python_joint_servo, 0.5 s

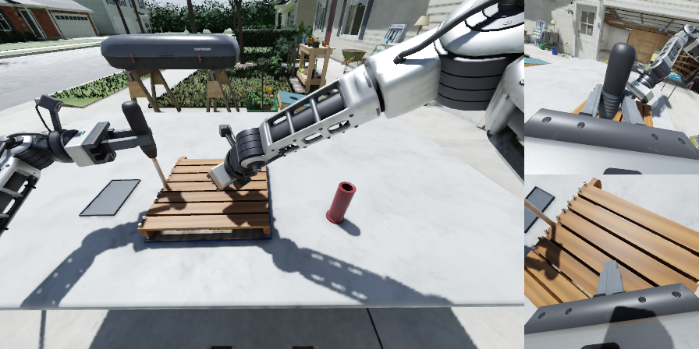R joints 115 2 -127 94 -104 27 62, 494 109 69, 43 45 -78, 73 -69 0, 0. L joints 27 51 -5 86 -47 71 -67, 499 273 208, 35 -94 -2, -94 -35 -1, 34. Torso joints 281. Base. Head 0 40. Camera 124 0 404, 77 0 -64, 0 -100 0
right.servo_j([1.999, 0.029, -2.219, 1.636, -1.816, 0.464, 1.073])
right.gripper.move(0.000)
left.servo_j([0.479, 0.894, -0.085, 1.509, -0.825, 1.239, -1.173])
left.gripper.move(0.034)
torso.move(0.281)
base.move(0.000, 0.000, 0.000)
head.move(0.001, 0.696)

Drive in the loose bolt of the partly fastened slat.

right.servo_j([1.979, 0.020, -2.227, 1.621, -1.818, 0.461, 1.069])
left.servo_j([0.508, 0.915, -0.091, 1.523, -0.824, 1.238, -1.124])
left.gripper.move(0.024)
head.move(0.003, 0.696)
